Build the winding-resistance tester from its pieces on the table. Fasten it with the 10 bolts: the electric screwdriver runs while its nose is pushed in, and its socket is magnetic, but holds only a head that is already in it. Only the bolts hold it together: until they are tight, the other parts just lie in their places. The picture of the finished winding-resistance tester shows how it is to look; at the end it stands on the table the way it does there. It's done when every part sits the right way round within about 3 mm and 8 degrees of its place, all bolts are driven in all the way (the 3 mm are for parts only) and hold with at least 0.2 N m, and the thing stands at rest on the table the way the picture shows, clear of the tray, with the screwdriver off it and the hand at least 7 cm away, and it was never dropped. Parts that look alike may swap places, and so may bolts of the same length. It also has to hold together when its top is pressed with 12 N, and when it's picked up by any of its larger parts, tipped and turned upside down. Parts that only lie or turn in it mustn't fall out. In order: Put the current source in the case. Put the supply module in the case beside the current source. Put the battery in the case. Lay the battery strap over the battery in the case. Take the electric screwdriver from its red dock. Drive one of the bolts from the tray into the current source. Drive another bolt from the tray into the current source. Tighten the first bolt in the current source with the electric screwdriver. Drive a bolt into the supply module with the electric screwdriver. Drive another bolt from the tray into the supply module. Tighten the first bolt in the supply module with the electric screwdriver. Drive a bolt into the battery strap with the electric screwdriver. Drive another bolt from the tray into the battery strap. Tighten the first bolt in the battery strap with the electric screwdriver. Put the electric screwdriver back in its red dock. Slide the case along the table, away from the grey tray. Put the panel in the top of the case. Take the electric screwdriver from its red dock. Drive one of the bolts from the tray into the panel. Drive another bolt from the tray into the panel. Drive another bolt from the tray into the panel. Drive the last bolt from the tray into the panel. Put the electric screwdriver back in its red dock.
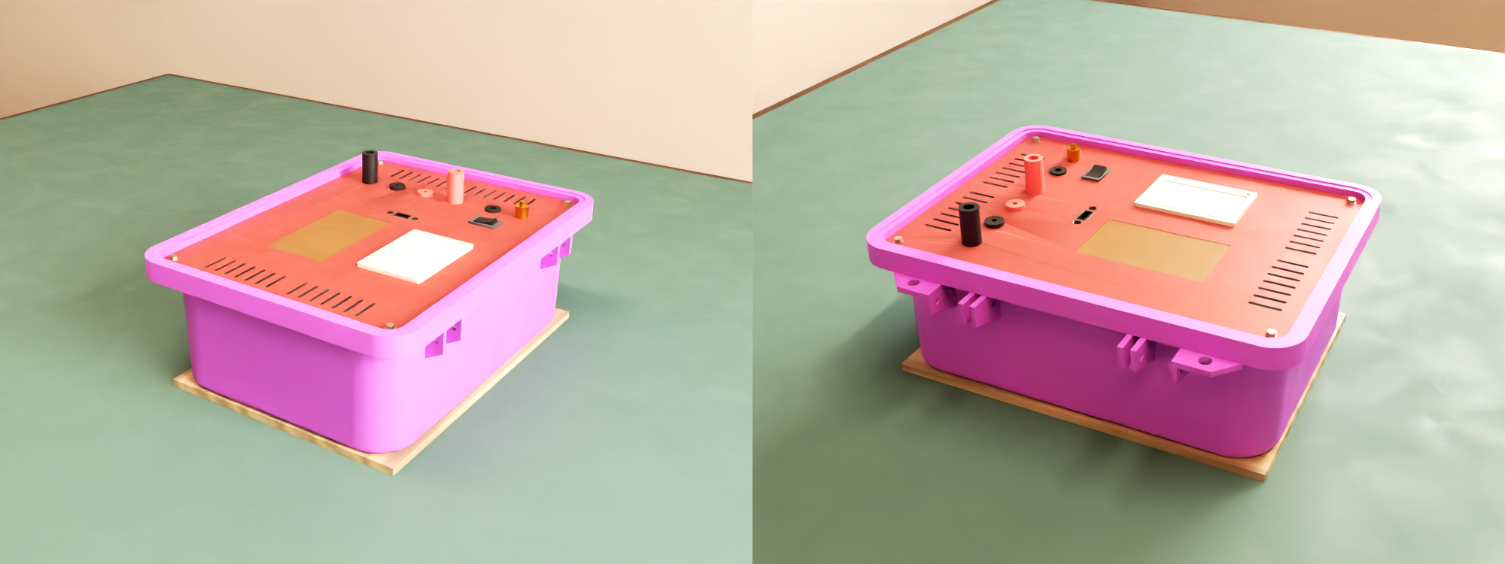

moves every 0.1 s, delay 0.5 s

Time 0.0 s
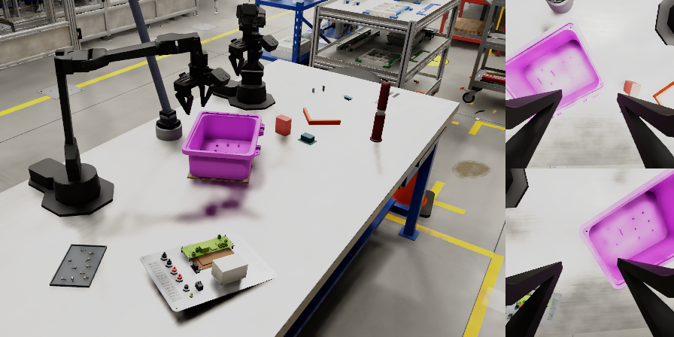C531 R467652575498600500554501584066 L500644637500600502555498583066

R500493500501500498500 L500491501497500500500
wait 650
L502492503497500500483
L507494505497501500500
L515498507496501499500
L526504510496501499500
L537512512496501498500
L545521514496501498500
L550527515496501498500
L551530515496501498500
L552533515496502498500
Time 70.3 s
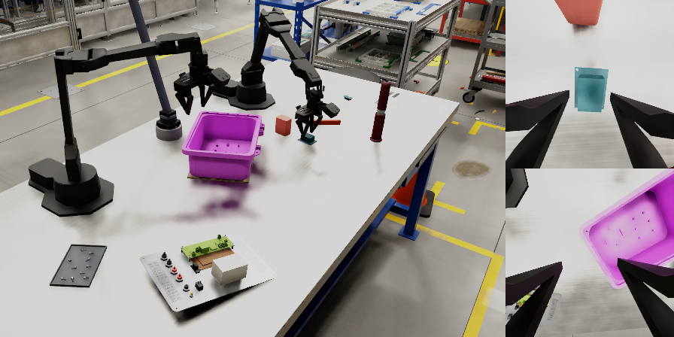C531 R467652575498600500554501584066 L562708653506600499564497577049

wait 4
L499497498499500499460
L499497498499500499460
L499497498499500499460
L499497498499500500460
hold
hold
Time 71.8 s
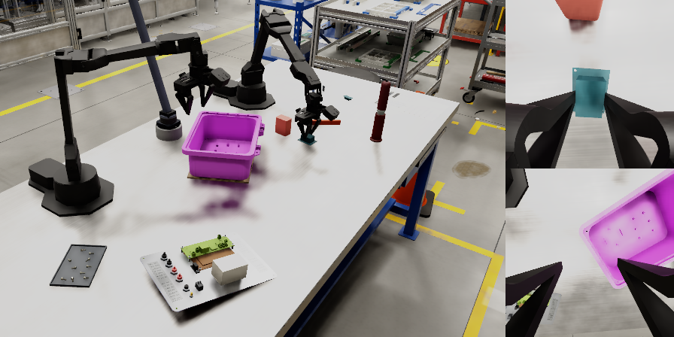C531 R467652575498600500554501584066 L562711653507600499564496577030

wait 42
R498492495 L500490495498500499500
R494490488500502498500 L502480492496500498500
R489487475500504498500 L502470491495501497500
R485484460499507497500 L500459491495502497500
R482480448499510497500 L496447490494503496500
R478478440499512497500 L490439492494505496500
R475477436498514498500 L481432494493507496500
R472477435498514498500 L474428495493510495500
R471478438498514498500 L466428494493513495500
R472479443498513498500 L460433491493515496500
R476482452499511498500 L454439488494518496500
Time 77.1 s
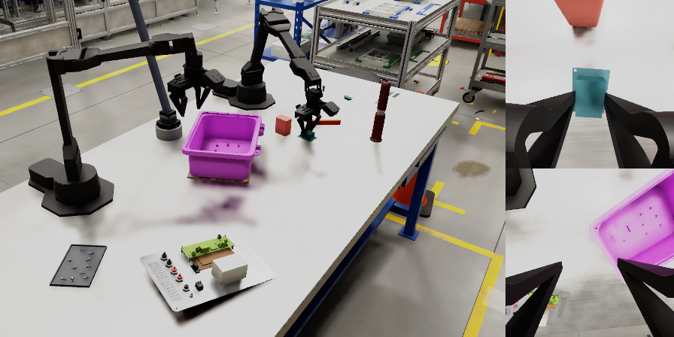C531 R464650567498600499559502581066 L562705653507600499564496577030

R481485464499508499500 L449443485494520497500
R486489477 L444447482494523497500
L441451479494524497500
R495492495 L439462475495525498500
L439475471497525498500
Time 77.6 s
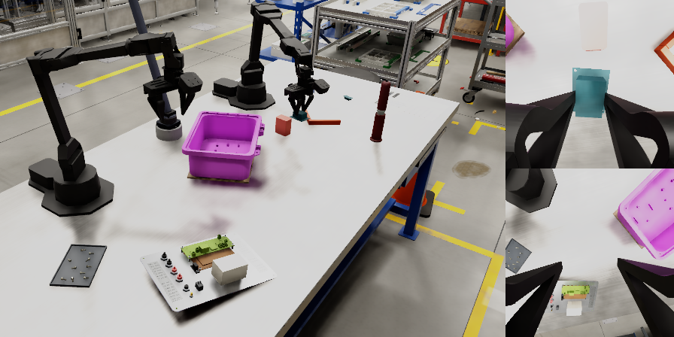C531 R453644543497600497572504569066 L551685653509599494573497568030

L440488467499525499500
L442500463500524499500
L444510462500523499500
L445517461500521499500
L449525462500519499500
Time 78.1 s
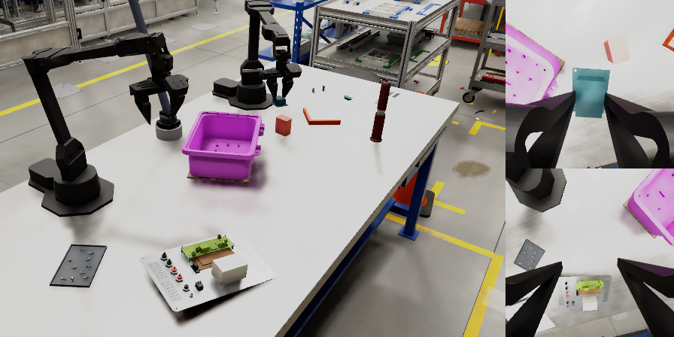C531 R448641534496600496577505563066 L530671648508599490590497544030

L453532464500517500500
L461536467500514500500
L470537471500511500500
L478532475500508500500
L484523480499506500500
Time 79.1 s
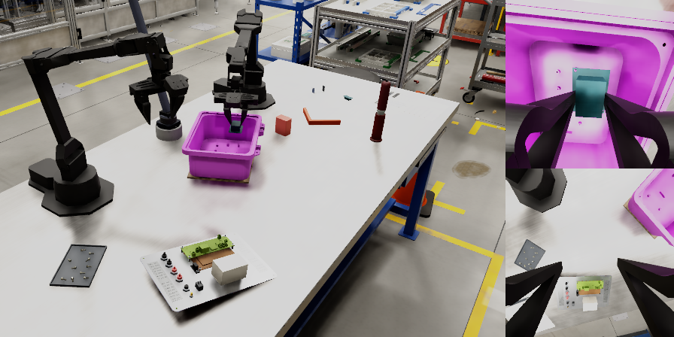C531 R448641534496600496577506564066 L493690627505600494600495496030

hold
hold
hold
hold
hold
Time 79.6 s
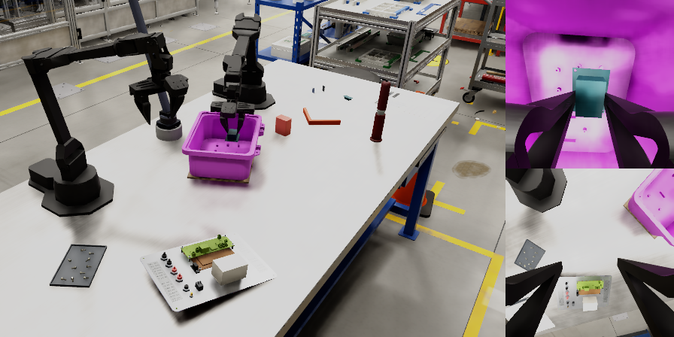C531 R448641534496600496577506564066 L490696624505600495600495493030

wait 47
L498491495
L499495497498500500500
L500499498499500500500
L499505498
L499509498
L499513499
L499513499499499499500
L498511499
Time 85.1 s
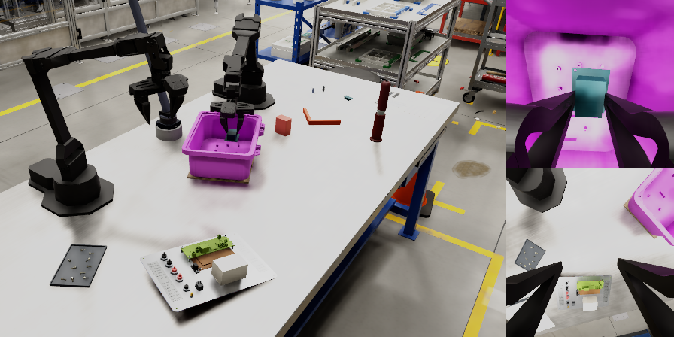C531 R448641534496600496577506564066 L490696624505600495600495493030

L497507499
hold
hold
hold
hold
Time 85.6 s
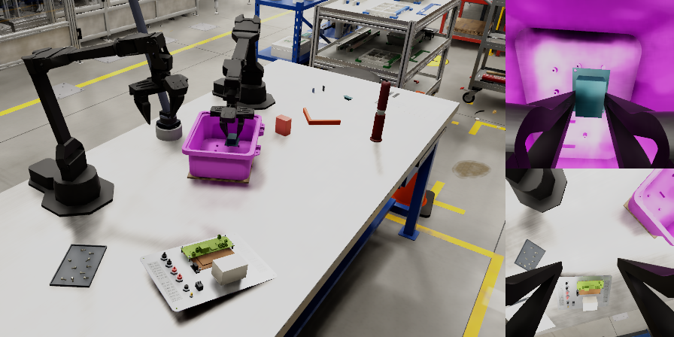C531 R448641534496600496577506564066 L490701624505600495600495493030

hold
hold
hold
hold
hold
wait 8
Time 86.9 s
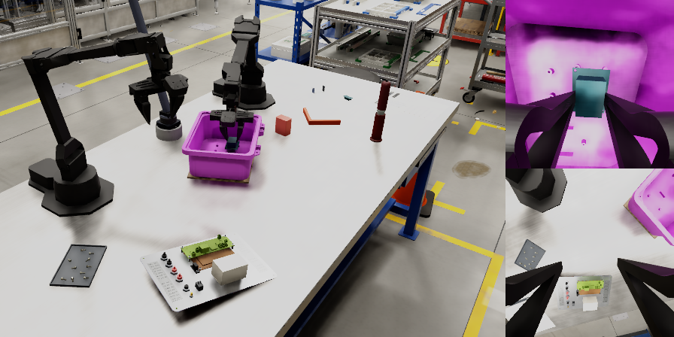C531 R448641534496600496577506564066 L490704624506600495600494494030

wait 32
L498495498
L499497498
L499499499
L500502499
L500502500
L500501499
hold
hold
hold
hold
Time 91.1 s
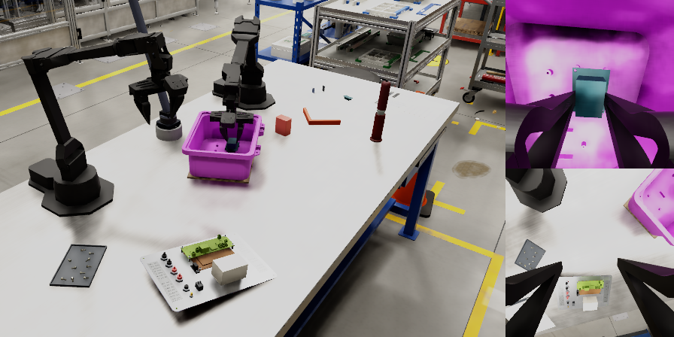C531 R448641534496600496577506564066 L490705624506600495600494493030

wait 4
L500495498
hold
L500496497
hold
hold
L500494496
hold
hold
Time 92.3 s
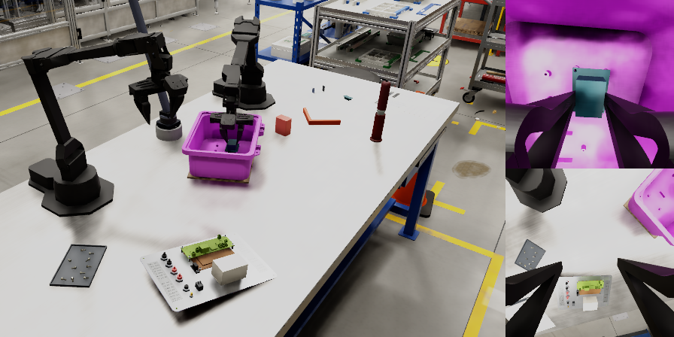C531 R448641534496600496577506564066 L490706624506600495600494493030

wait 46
L500493496498500500515
L500492497498500500510
hold
hold
hold
hold
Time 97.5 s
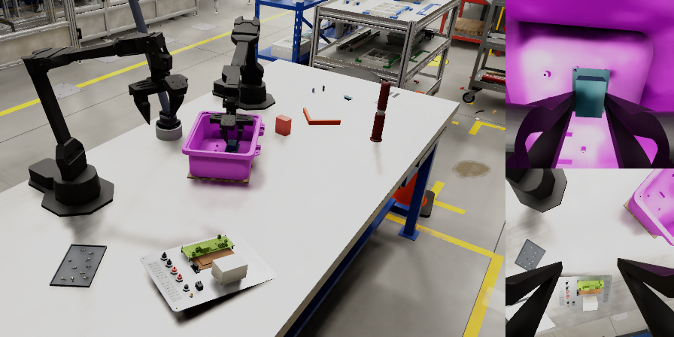C531 R448641534496600496577505563066 L490707624506600496600494493030

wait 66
L499491497
L499485495497500501500
L499474492495500501500
L499465491494500501500
L499456490
L503448492
L508443496493499500500
L516441503
L525439512495498500500
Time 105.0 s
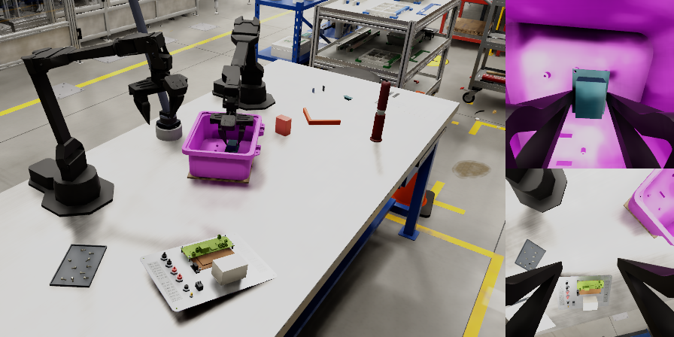C531 R448641534496600496577505563066 L490707625506600497600494493040

L534440519495497500500
L542444526495496500500
L548451529495495500500
L553457530496495500500
L556463531496494499500
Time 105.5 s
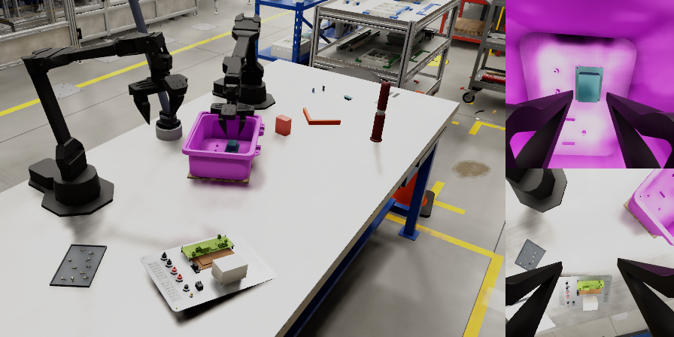C531 R448641534496600496577505563066 L491696625506600495600494494040

L558468532497493499500
L558473535497493499500
L559479538497493499500
L558484541497492499500
L557488543497491499500
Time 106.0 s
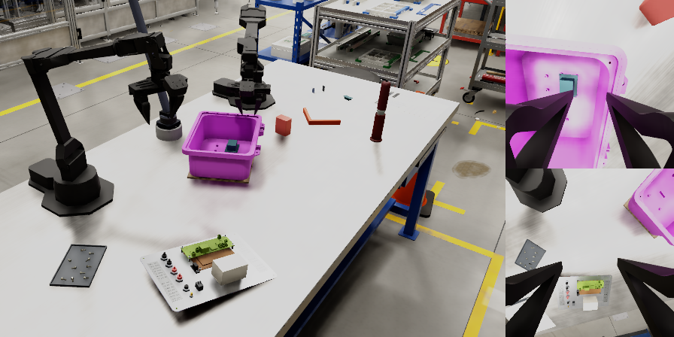C531 R448641534496600496577505563066 L506679633506600493600494498040

L555491544498490499500
L554493545498491498500
L554494546499491498500
L555494546499491498500
L555494547499490498500
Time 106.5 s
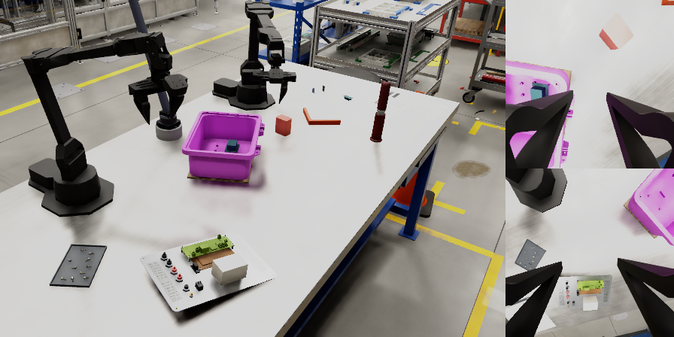C531 R448641534496600496577505563066 L529673646508599493600493507040

L556493547499490498500
L554493549499490498500
L552493551499490498500
L548493554499490498500
L543492557499490498500
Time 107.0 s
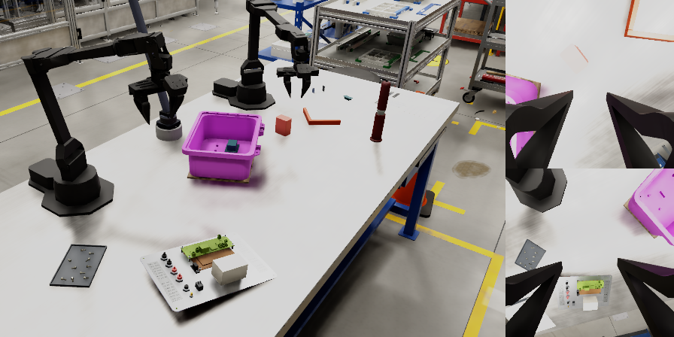C531 R448641534496600496577505563066 L551674662509600496598492518040

L538492559499490497500
L534493560499490497500
L534494560499490497500
L535495560499490497500
L536495561499490497500
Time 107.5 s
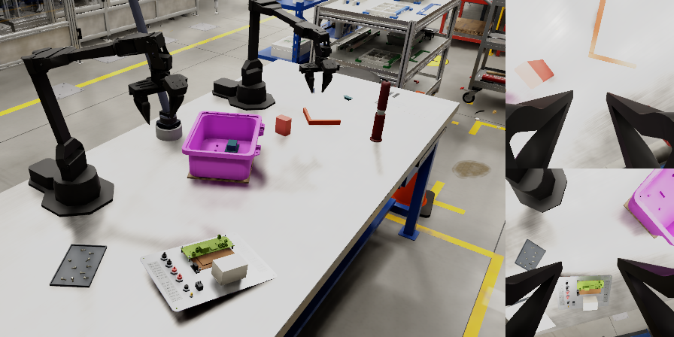C531 R448641534496600496577505563066 L573675680510600499595491531040

L536495562500490497500
L536495563500490498500
L536494563500490498500
L535497564500490498500
L532502564501491498500
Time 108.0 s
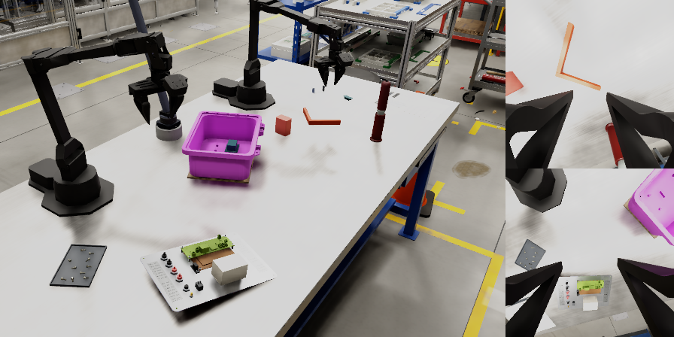C531 R448641534496600496577505563066 L588675703510599501590490543040

L530509562501492498500
L529516560501493499500
L528523557501494499500
L528529552500494500500
L526534545500495500500
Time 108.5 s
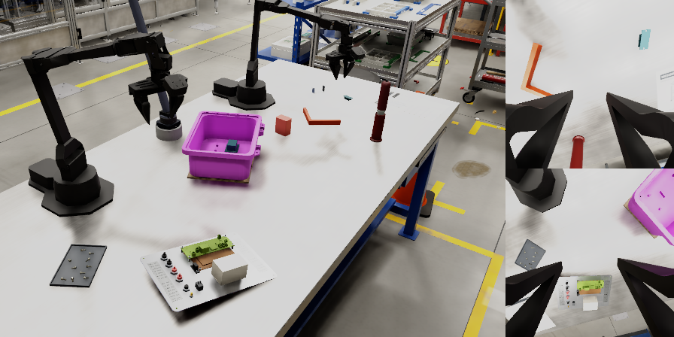C531 R448641534496600496577505563066 L601676727510599503584490554040

L524536538500497500500
L521532529500498500500
L518523521
L514512514
hold
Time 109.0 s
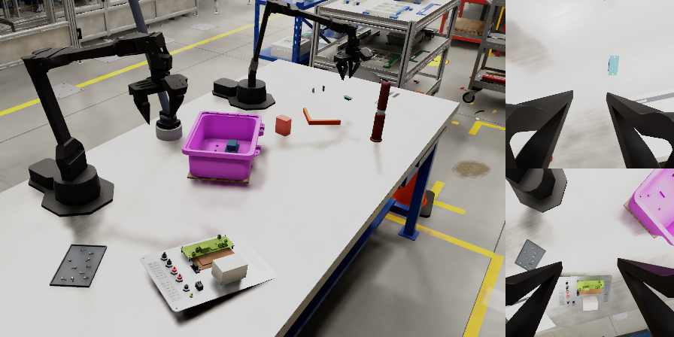C531 R448641534496600496577505563066 L612686749507600506578491561040

hold
L507493503
hold
hold
hold
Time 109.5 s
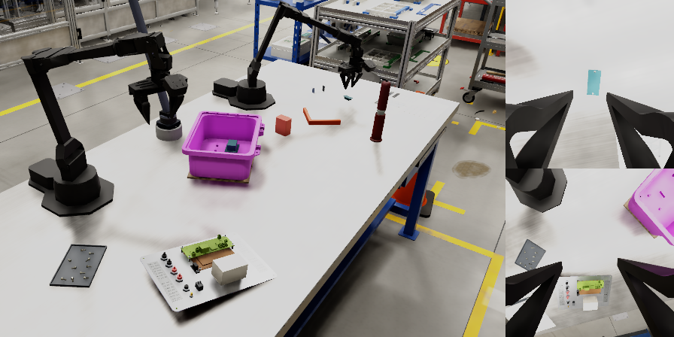C531 R448641534496600496577505563066 L617700760503600506577494564040

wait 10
L505494502
L503498501500500499500
L500502500
L499508501500501500500
L499512503
L500517504
L501518505
L501517505
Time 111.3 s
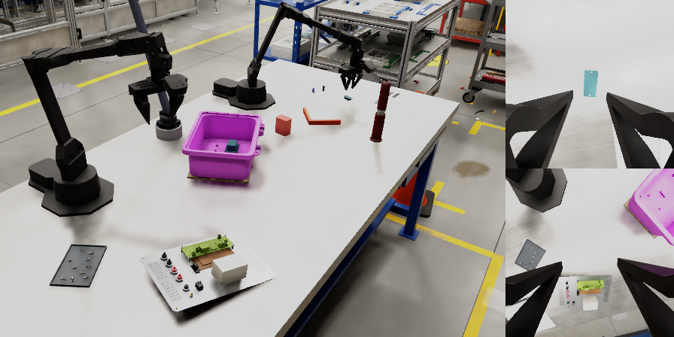C531 R448641534496600496577505563066 L618701760504600506577494564040

L500515505
L500511504500501499500
L500507503
hold
hold
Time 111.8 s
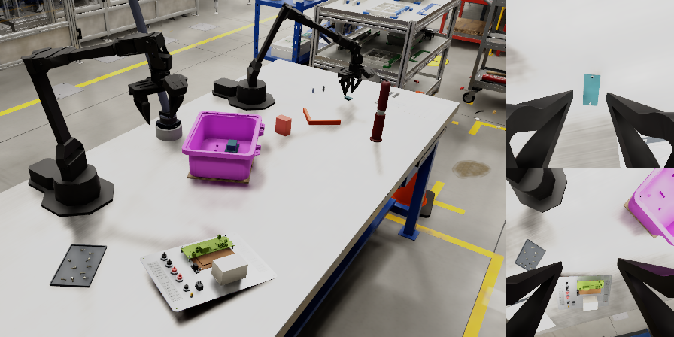C531 R448641534496600496577505563066 L618708761503600505577494563040

hold
hold
hold
hold
hold
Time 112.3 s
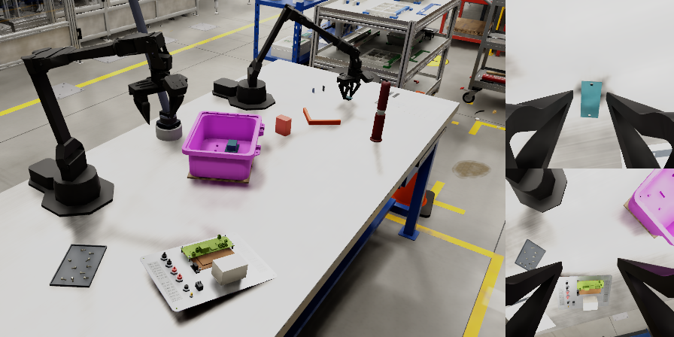C531 R448641534496600496577505563066 L618713761503600505578494562040

hold
L501497502500500499460
hold
hold
hold
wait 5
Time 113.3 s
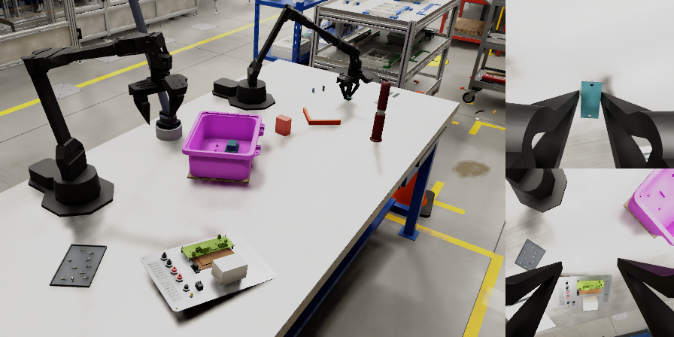C531 R448641534496600496577505563066 L618713761503600505578494562021

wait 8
R501495500500500497481 L502494502
R508495503503500496500 L506484502501500497500
R516497508507499494500 L509473501501500495500
R527500517513498492500 L509465497500500495500
R536503526519497490500 L510459489498501494500
R544505535524497488500 L504460475494501495500
R550507541528497488500 L499464460490501496500
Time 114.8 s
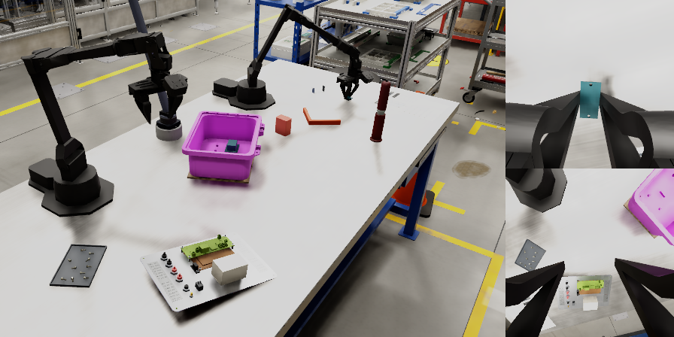C531 R448641534496600496577505563056 L618713761503600505578494562020

R554507543531499488500 L496466445486501496500
R555507544533500489500 L494469435483502497500
R555505546534502490500 L492470429481502497500
R555504548534503491500 L490471428480502497500
R555502549534504492500 L487471427479502498500
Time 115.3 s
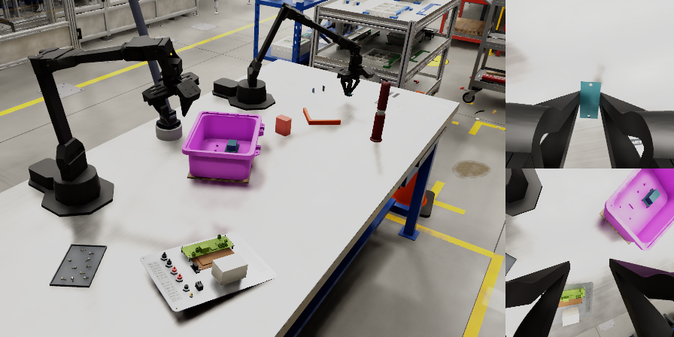C531 R459644542505598517575485565047 L617707758503600502578497563020

R555501549533506494500 L484471428479503498500
R554501550533507495500 L483472428480503499500
R553501549533508496500 L482472428480503499500
R553500548532509497500 L482473427480504500500
R553498547531511499500 L481473426480504501500
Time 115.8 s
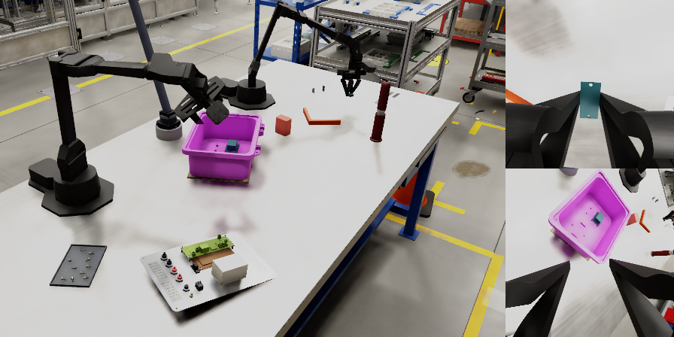C531 R480650559517581557572451549047 L613699734502598479578512561020

R553497548530512500500 L480473426480504501500
R553497549530513500500 L479473426480505502500
R553498549529513501500 L478476428481505504500
R552498548528513501500 L477479429481505505500
R548496544525513502500 L473481432482505507500
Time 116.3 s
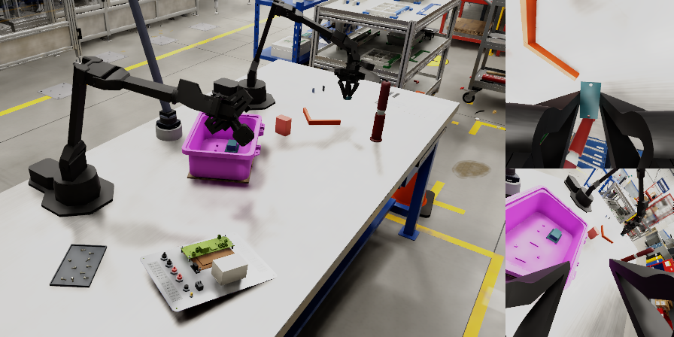C531 R501655576528549583573434515047 L605693707497589454579530553020

R543494539522512502500 L469481434482505508500
R534492531517509501500 L465479436482505509500
R525490522513507500500 L462477436483506509500
R515488513 L460477437483506509500
L459475437483506509500
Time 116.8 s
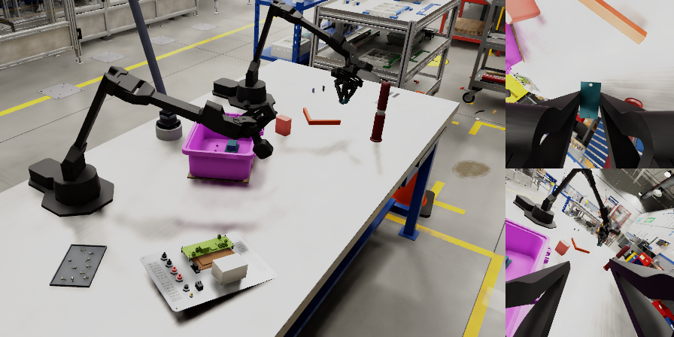C531 R522659593542518589575438477047 L595687680487575435579547539020

L460473437483507509500
L462470436483507509500
L462470437483507509500
L461468437483507509500
L457469440484507509500
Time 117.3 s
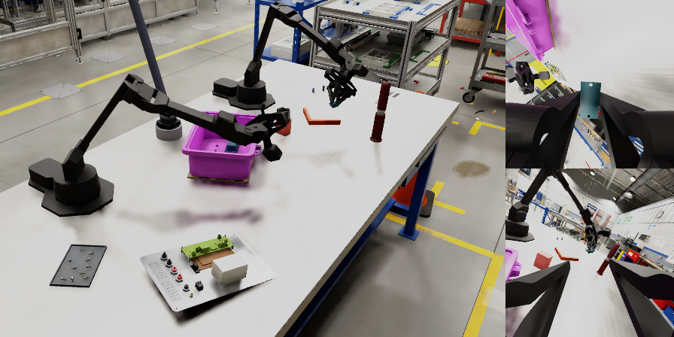C531 R533662602551503586574448458047 L581680656474557422574564522020

L454469442484507510500
L450469445484507511500
L449470448485507511500
L449471453486507511500
L453474459487507510500
